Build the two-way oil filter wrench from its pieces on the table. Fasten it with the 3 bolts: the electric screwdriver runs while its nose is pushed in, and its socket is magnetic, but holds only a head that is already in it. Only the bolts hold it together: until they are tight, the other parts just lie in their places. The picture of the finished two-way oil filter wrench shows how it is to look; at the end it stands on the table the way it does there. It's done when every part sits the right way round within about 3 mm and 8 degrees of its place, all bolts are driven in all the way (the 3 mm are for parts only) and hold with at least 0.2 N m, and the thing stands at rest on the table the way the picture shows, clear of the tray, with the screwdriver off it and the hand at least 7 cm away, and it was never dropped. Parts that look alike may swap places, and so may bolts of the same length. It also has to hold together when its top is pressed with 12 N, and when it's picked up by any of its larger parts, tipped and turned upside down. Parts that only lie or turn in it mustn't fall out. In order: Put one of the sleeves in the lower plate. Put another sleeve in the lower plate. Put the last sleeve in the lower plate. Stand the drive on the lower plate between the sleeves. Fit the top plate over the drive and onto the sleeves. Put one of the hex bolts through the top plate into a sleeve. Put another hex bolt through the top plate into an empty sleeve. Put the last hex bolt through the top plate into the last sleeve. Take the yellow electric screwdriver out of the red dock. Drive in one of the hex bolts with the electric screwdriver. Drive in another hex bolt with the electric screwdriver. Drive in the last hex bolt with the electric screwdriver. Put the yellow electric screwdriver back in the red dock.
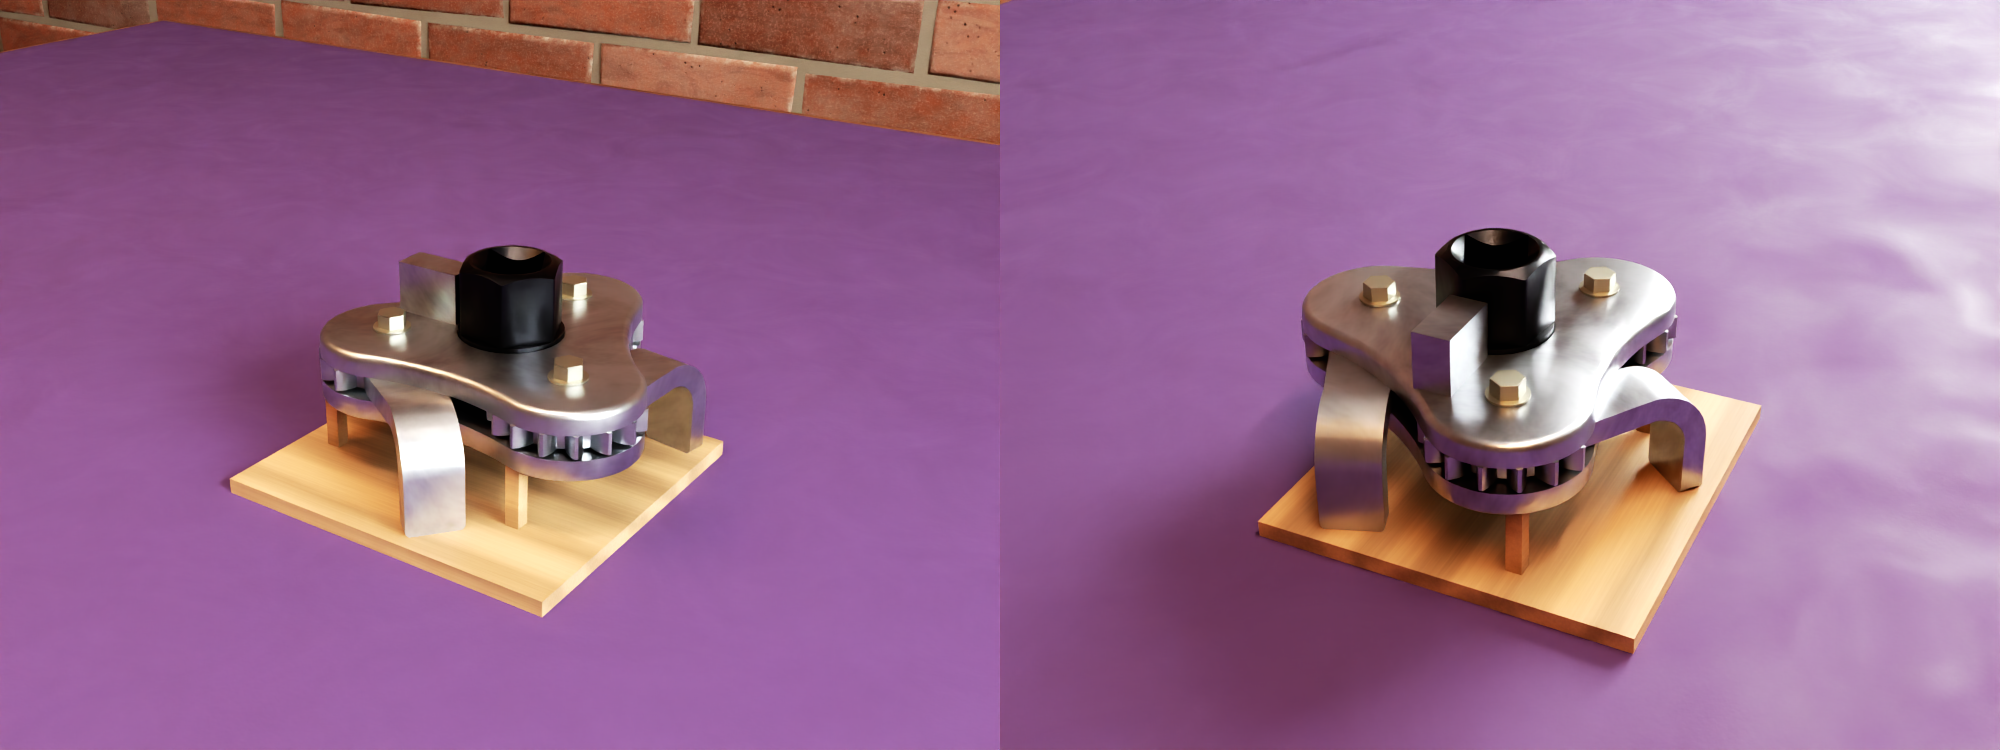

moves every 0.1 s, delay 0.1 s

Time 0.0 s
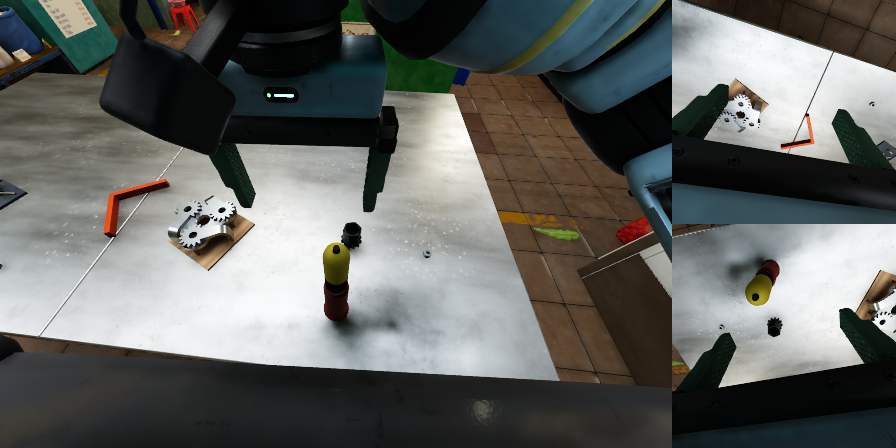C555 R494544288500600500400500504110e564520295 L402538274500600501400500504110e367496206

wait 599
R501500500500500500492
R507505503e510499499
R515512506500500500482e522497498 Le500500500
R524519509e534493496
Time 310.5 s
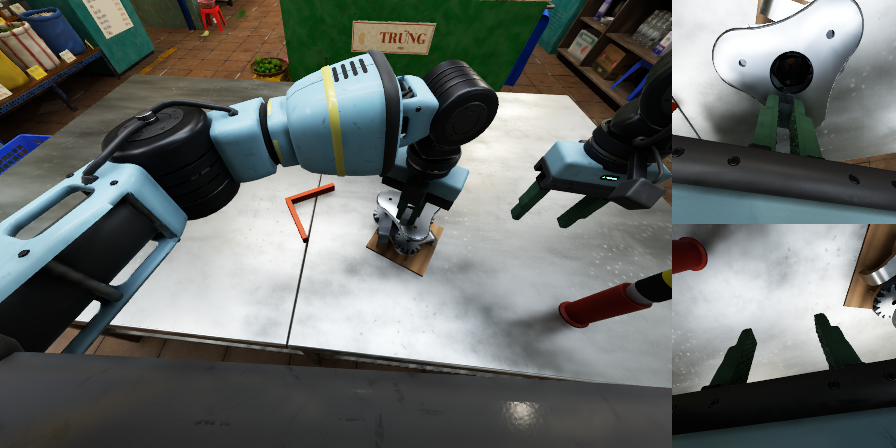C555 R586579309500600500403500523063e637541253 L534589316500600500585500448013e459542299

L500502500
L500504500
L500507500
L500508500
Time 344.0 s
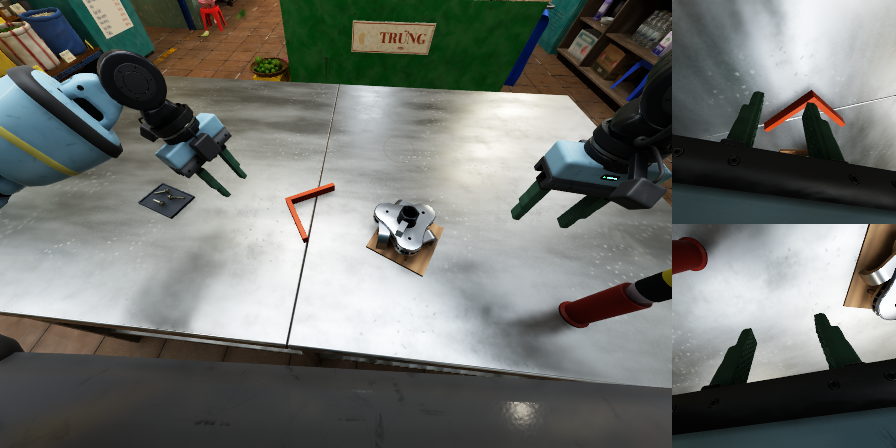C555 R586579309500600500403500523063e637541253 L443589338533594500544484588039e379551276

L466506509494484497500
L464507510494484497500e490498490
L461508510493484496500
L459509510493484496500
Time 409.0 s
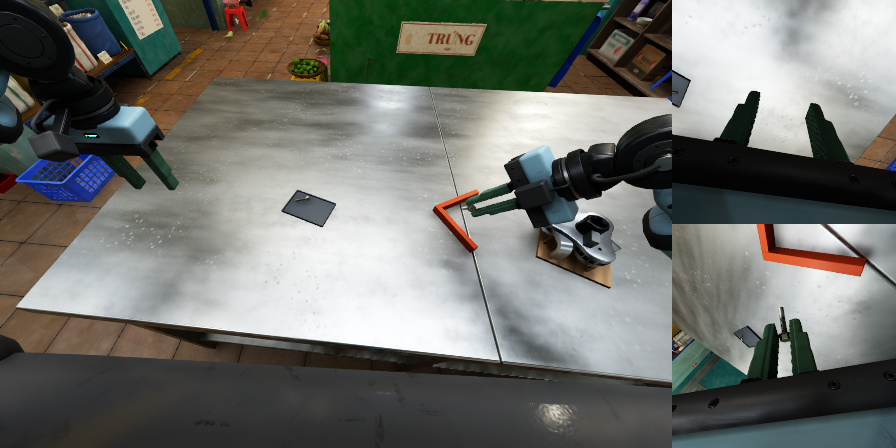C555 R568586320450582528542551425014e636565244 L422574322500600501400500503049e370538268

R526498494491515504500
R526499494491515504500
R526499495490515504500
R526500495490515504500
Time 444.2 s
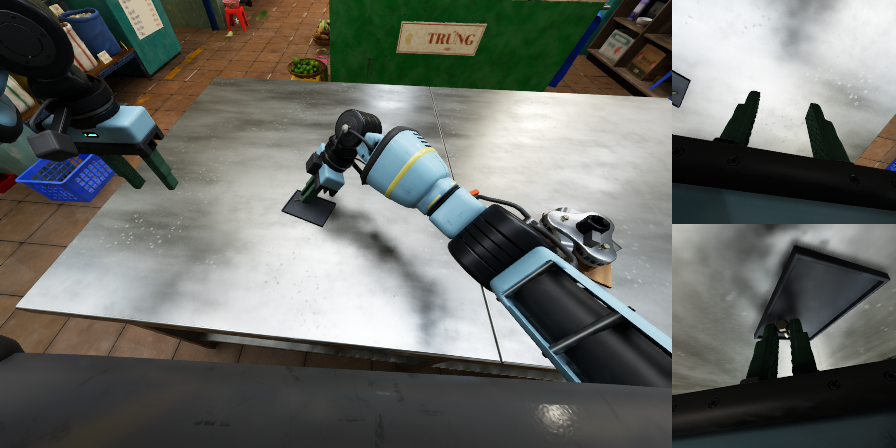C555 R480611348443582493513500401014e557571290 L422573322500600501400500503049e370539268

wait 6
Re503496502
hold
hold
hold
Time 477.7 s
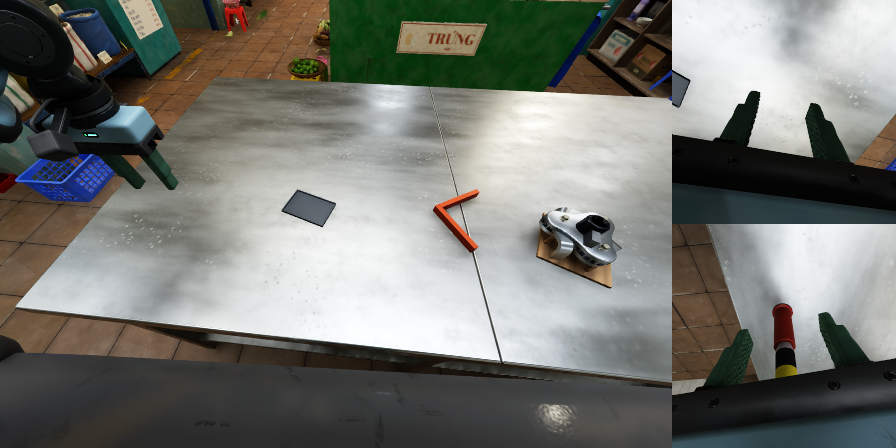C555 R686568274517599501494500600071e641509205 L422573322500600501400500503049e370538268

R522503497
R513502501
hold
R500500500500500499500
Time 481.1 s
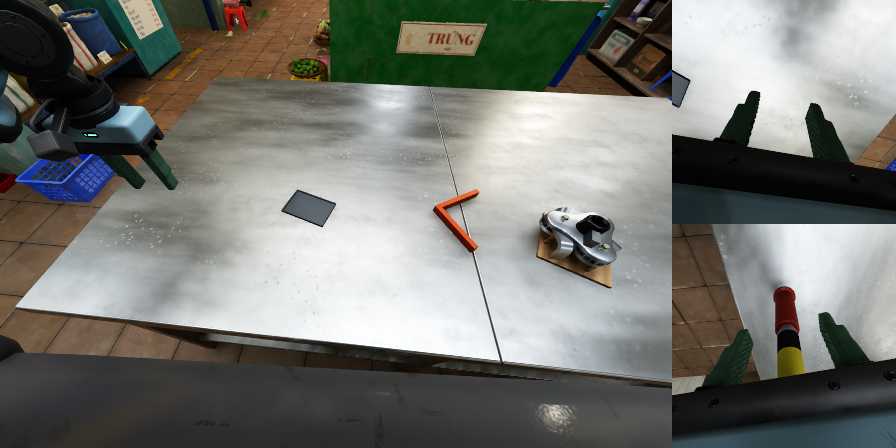C555 R692569274517598501494500600071e642511207 L422573322500600501400500503049e370538268

R508503499
R515506499500500500491
R518508499
R518508499500499500493
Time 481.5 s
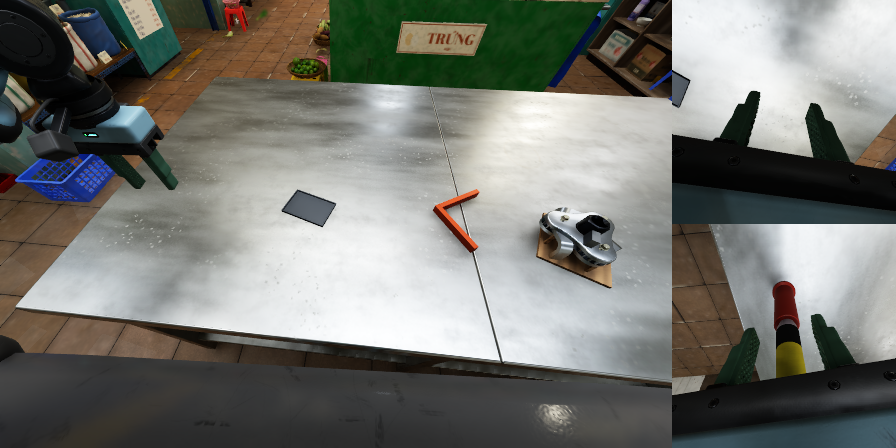C555 R697571273517599501494500600056e644514209 L422573322500600501400500503049e370538268

R519506499
R519505500500500500495
R517505501
R514505501500500499497
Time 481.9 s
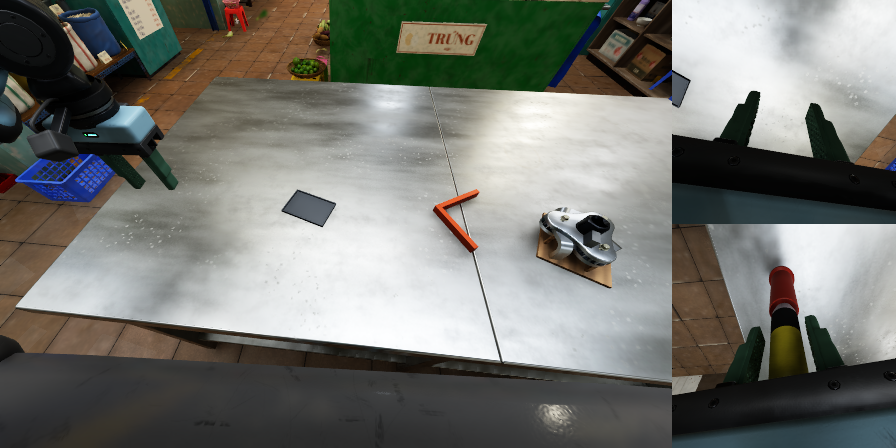C555 R705574273516599501494500600044e645520214 L422573322500600501400500503049e370538268

hold
R503500500500500500460
hold
hold
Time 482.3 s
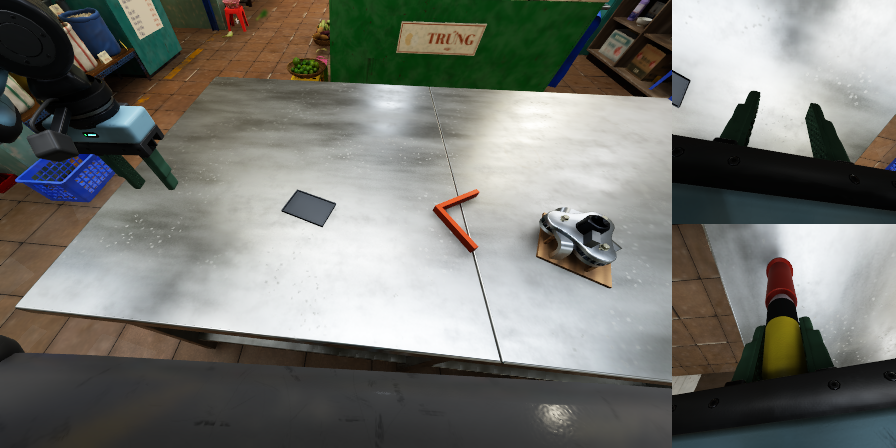C555 R707574273517599501494500600033e645521216 L422573322500600501400500503049e370538268

hold
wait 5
Re497487502
hold
hold
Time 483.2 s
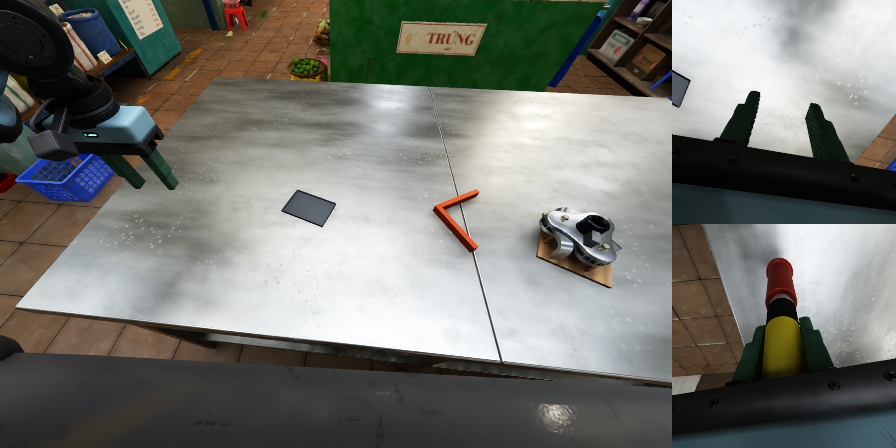C555 R707574273516599501494500600033e645520216 L422573322500600501400500503049e370538268

hold
hold
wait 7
R500496500
R500486500
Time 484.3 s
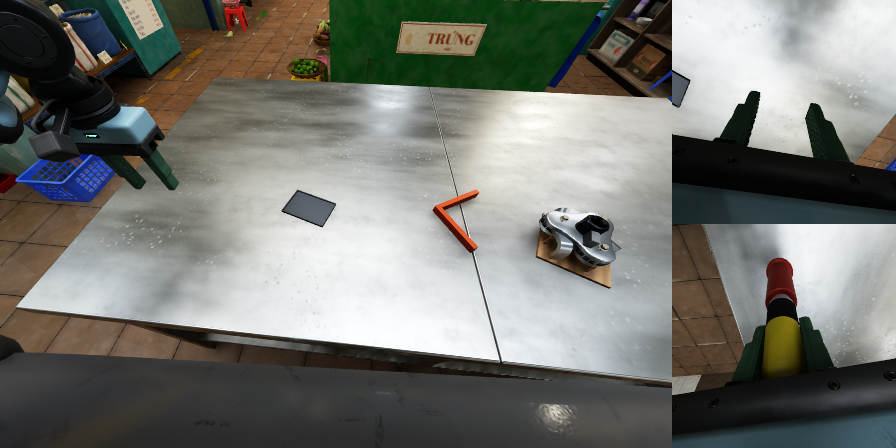C555 R707575273517599501494500600033e645519217 L422574322500600501400500503049e370538268

R500473500
R499463500
R499460500
R500459500
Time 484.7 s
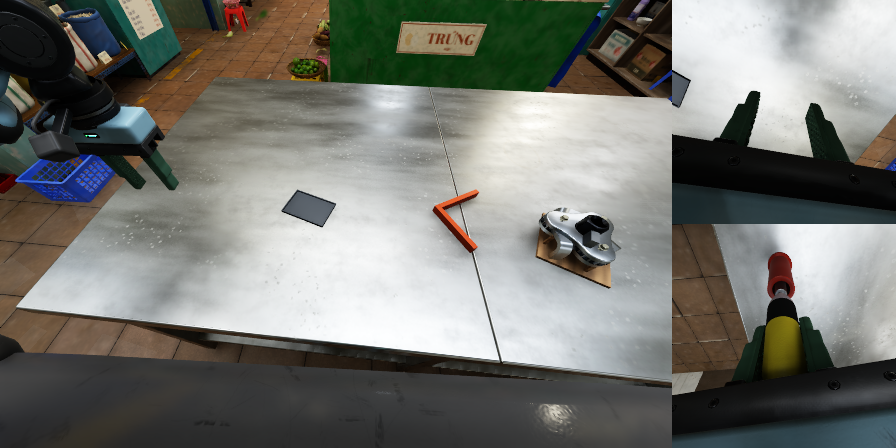C555 R707563273517599501494500600033e643514218 L422574322500600501400500503049e370538268

R500459499
R500458500
R494462503500498500500
R479474510500492500500
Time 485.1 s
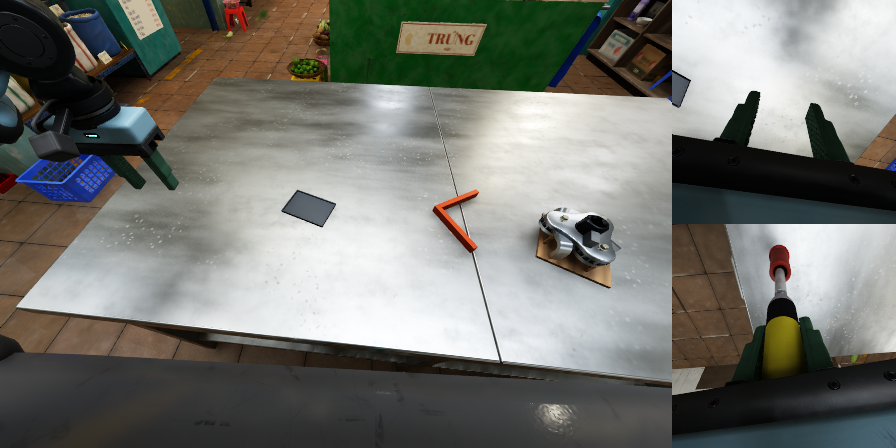C555 R706543274517599501493500600033e639504224 L422574322500600501400500503049e370538268

R466484515500486500500
R460491518500483501500
R457495519500482501500
R456498520500482501500
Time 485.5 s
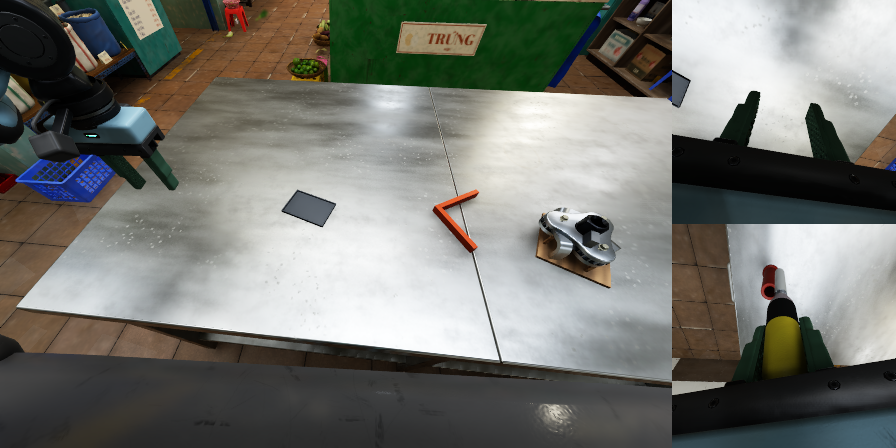C555 R690539281516599505469500595033e638501216 L422574322500600501400500503049e370538268

R456499520500482501500
R456500520500482501500
R456502520500481500500
R456505521500481500500
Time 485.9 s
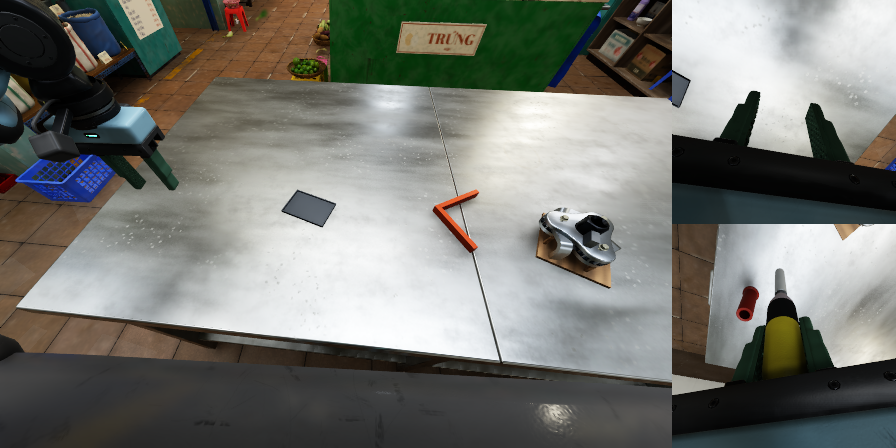C555 R671539290514599509445500583033e638500213 L422574322500600501400500503049e370538268

R456508521501482500500
R456510520501482500500
R455511519501482500500
R455513520500484500500
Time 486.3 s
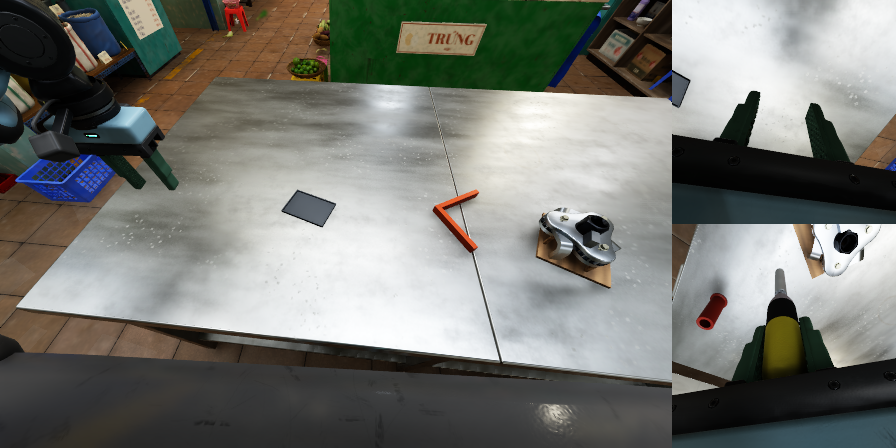C555 R652544298512598513424500565033e638499215 L422574322500600501400500503049e370538268

R456514520500487500500
R460515518501492500500
R467514515501496501500
R477514511
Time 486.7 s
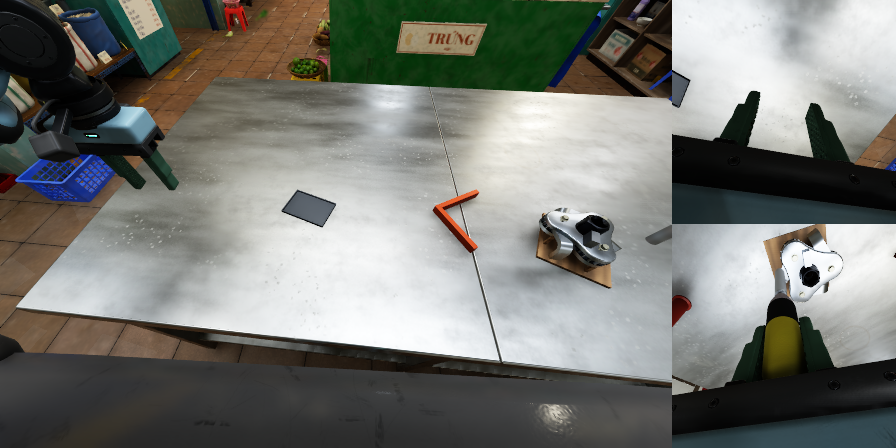C555 R635550306510598515416501554033e636497221 L422574322500600501400500503049e370538268

R486512507
R494506503500500500500
hold
hold
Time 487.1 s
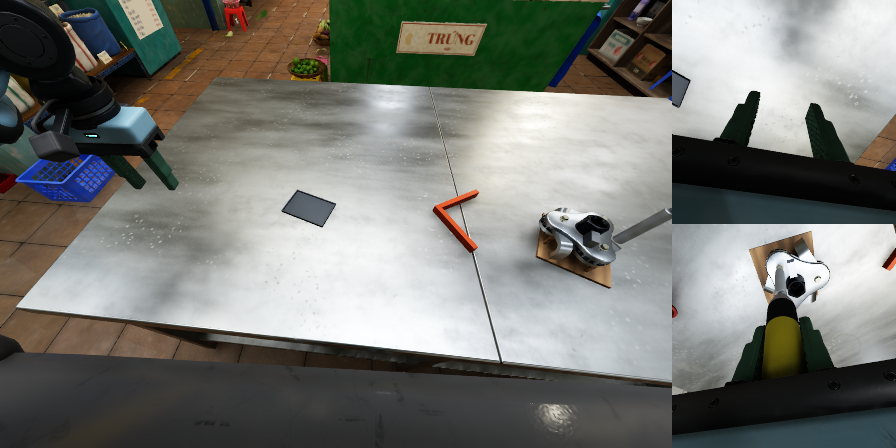C555 R631553307510598515416500554033e635497223 L422574322500600501400500503049e370538268

hold
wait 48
R500501499
R500505499
R499508500
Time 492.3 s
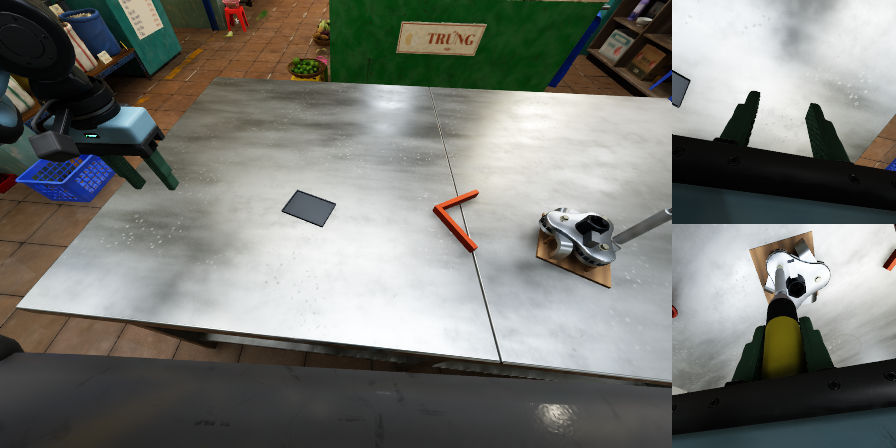C555 R631554307510598515416500554033e636497223 L422574322500600501400500503049e370538268

R499509500
R499507500
R500504500
R500502500
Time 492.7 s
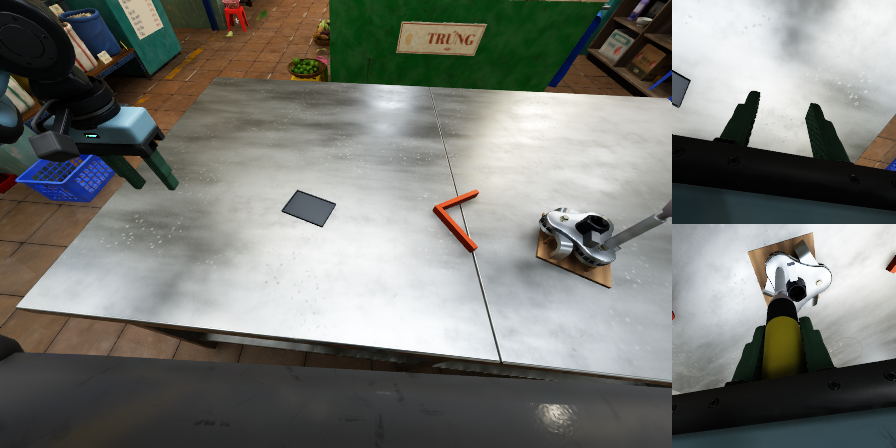C555 R631558307510598515416500554033e636498223 L422574322500600501400500503049e370538268

R500502500
hold
R500501500
R500501500
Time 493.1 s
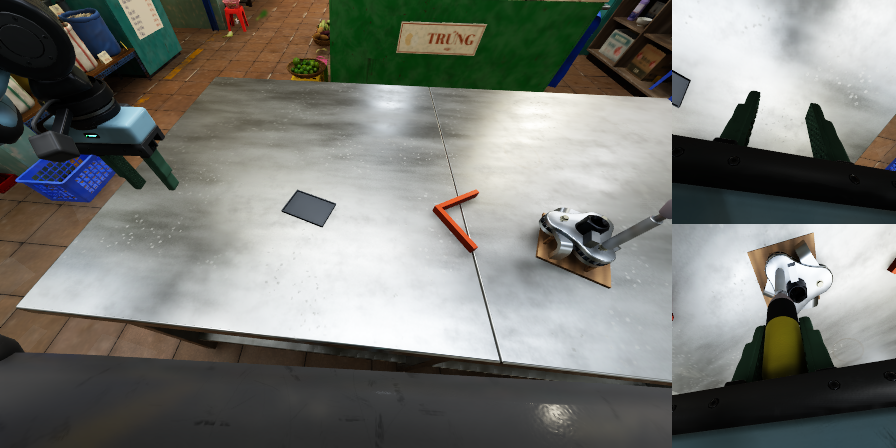C555 R631559307510598515416500554033e637499223 L422574322500600501400500503049e370538268

R499502499
hold
R500502500
hold
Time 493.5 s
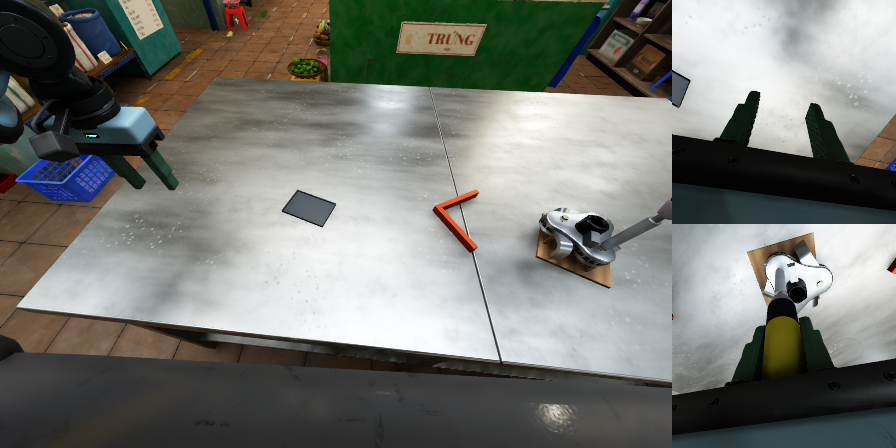C555 R631559307510598515416500554033e637499223 L422574323500600501400500503049e370538268

hold
hold
Re504509500
hold
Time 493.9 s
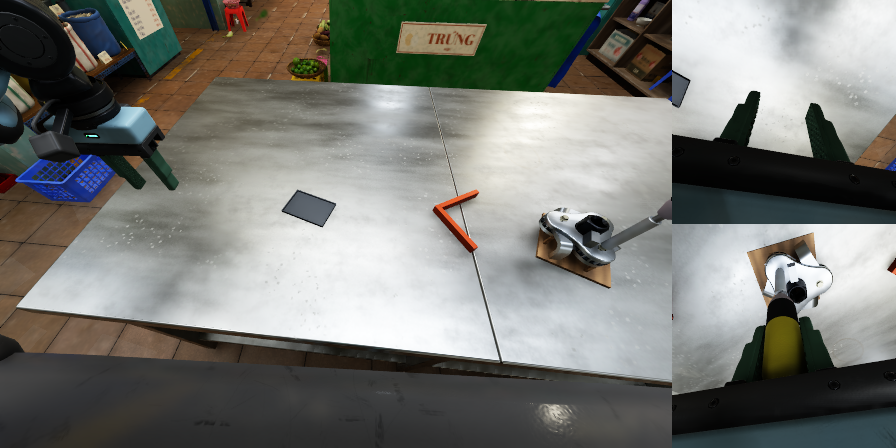C555 R631559308510598515416500554033e637499223 L422574322500600501400500503049e370538268

hold
hold
R500503500
R500504501
R500505501
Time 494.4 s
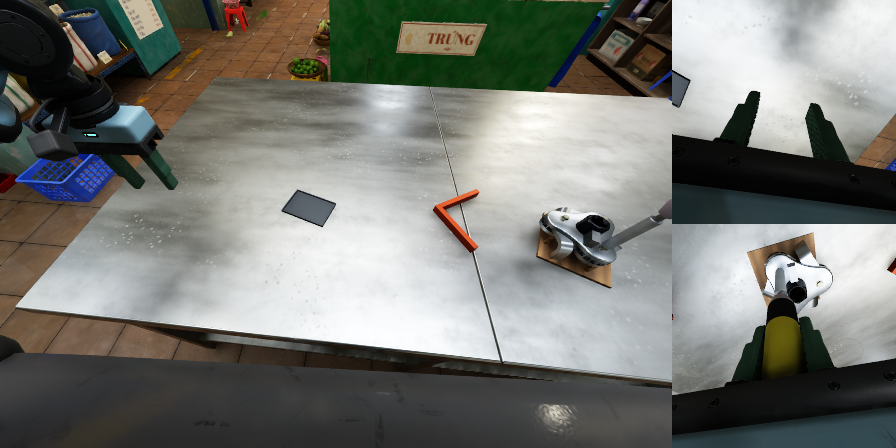C555 R631559307510598515416500554033e638501223 L422573322500600501400500503049e370538268

R500505500
R499505499
hold
R500502499
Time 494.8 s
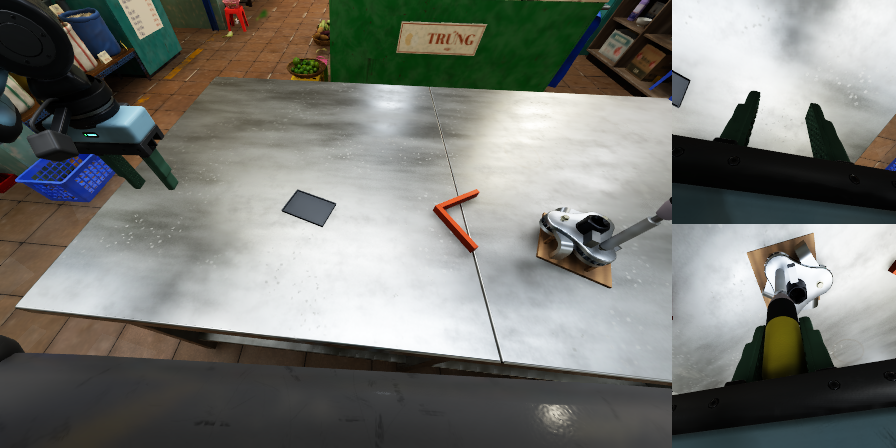C555 R630560307510598515416501554033e638501223 L422573322500600501400500503049e370538268

R501504498
hold
R501504499499500501500
R501505500
